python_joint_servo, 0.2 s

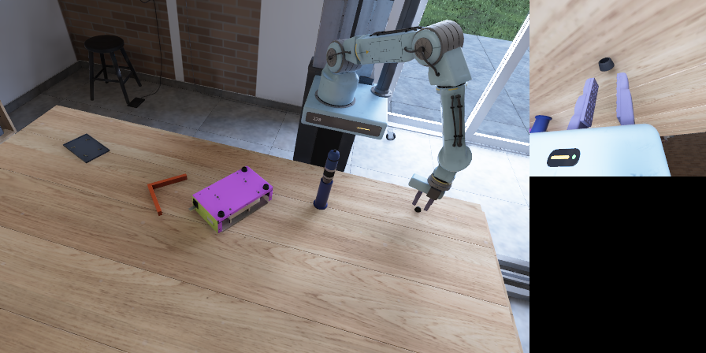R joints -37 57 11 98 -45 31 88, 466 365 42, 13 -5 -99, 33 94 0, 27. Torso joints 564. Base. Camera 1322 -8 825, -71 -14 -69, -26 96 7
arm.servo_j([-0.652, 0.995, 0.184, 1.711, -0.793, 0.544, 1.539])
arm.gripper.move(0.027)
torso.move(0.564)
base.move(0.000, 0.000, 0.000)

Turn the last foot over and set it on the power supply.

arm.servo_j([-0.847, 1.010, -0.010, 1.755, -0.843, 0.428, 1.774])
